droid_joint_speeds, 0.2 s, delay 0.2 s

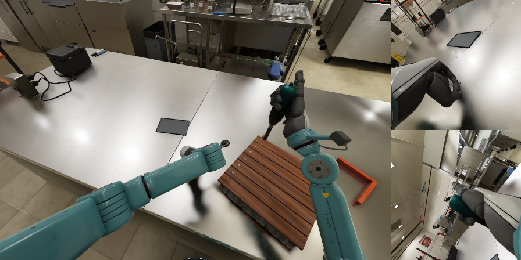R joints 5 14 0 124 -119 16 -116, 514 -182 349, 46 80 39, 86 -50 1, 0, tips 66 96 78, 20 29 79, 5 25 65. L joints 47 -4 -67 70 -3 -99 118, 507 11 0, 14 -10 -98, -57 -82 1, 0, tips 18 -41 106, 19 -53 107, 6 -44 65. Torso joints 297. Base. Head 0 48. Camera 151 0 591, 67 0 -74, 0 -100 0

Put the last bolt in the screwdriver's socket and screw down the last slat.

[0.03, -0.09, -0.03, 0.03, -0.09, 0.08, 0.02, 1.00, 0.000, 0.000, 0.000, 0.000, 0.000, 0.000, 0.000, 0.000, 0.000, -0.05, 0.30, 0.05, 0.64, 0.02, 0.02, 0.02, 1.00, 0.002, -0.005, -0.005, 0.001, 0.005, -0.005, 0.000, 0.000, -0.006, 0.000, 0.000, 0.000, 0.00, 0.00, 0.00]
